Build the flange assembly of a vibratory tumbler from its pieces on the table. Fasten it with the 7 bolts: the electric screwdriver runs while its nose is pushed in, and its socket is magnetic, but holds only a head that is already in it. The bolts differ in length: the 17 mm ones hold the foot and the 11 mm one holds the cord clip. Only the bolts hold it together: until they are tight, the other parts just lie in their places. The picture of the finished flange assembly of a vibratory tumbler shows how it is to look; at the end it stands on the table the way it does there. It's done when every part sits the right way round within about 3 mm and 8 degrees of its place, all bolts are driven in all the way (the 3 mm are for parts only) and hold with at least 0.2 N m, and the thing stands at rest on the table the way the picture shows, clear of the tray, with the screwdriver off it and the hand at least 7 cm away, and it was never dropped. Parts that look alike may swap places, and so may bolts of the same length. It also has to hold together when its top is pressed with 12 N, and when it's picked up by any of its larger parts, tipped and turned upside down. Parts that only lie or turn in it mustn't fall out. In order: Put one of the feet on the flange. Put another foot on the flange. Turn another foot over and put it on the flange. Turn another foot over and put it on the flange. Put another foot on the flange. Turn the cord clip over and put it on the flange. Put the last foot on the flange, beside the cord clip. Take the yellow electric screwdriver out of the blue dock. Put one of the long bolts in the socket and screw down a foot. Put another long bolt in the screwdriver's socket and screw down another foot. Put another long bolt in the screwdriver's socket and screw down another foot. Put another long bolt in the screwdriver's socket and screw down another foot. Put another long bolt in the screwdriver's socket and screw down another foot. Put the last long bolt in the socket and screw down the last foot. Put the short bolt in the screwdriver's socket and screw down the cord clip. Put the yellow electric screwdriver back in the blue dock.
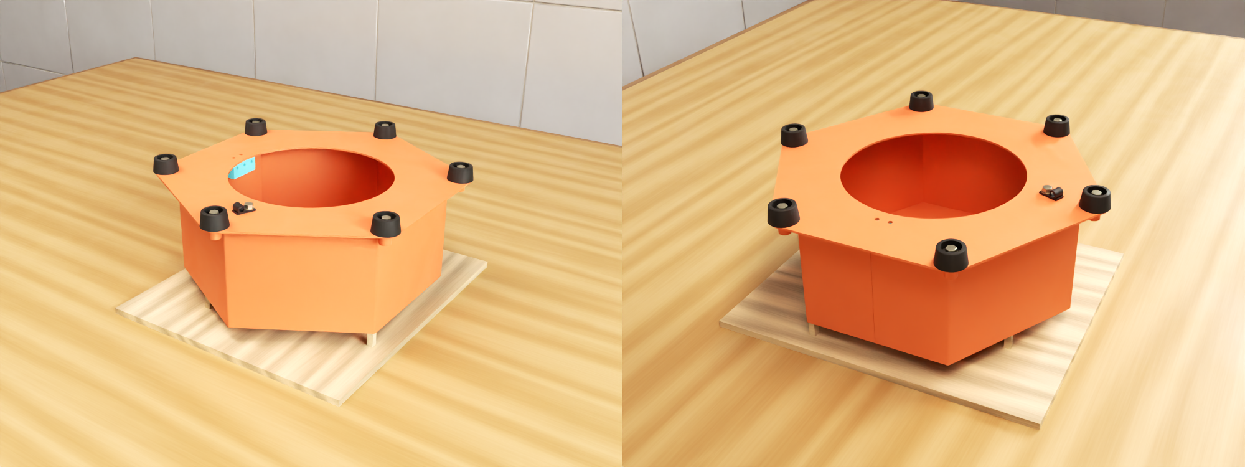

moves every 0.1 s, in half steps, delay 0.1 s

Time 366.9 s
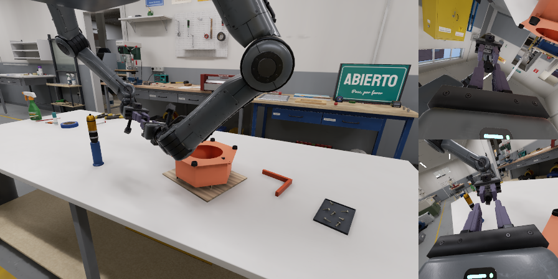C520 R447557443443500582581517556032e531501366 L440557454555504417581521555022e359484500

L510500484
hold
L500500500
L500500500
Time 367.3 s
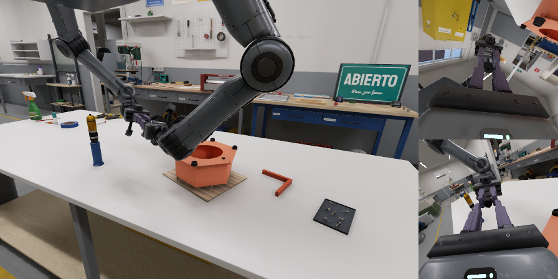C520 R447557443443500582581517556032e531501366 L441557451556503417581521555022e359486498

hold
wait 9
R497500506
R490498514
R487496518
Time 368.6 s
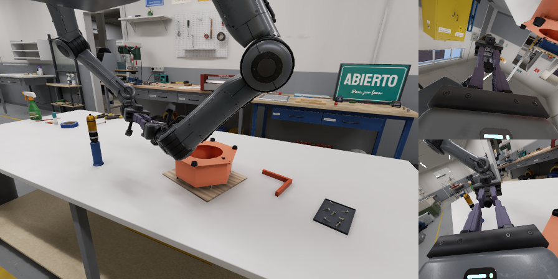C520 R447557443443500582581517556032e531502366 L442557451556503417581521555022e359486498

R491498514
R493500508
R494500505
R496500505
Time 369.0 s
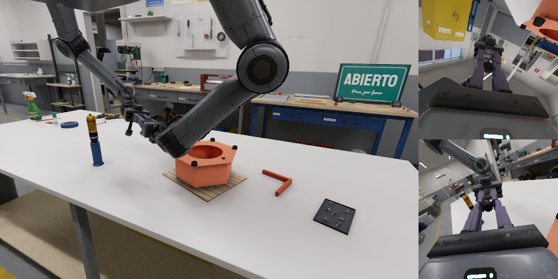C520 R445557446443500582581517556032e530502368 L442557451556503417581521555022e359486498

hold
hold
R500500500500500500480
hold
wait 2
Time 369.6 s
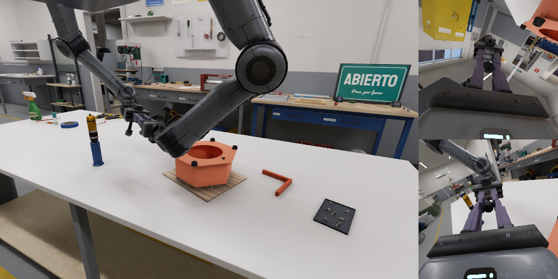C520 R444557447443499582581517556032e530503368 L441557451555503417581521555022e359486498

hold
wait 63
L502500499500500500514
L502500499500500500509
hold
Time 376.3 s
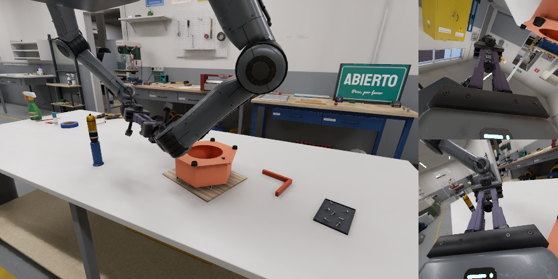C520 R444557447443499582581517556021e530503368 L441557451555503417581521555022e360486498

L500500500
hold
hold
hold
hold
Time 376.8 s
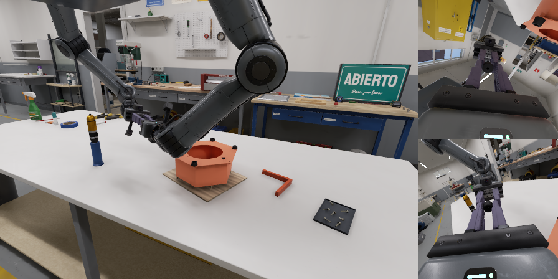C520 R444557447443499582581517556021e530503368 L442557451556503417581521555031e360486498

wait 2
L498500501
L490500512
R504500498499500498500 L482500525
R515502490497498495500 L481500528
R535508482491498487500 L489500522
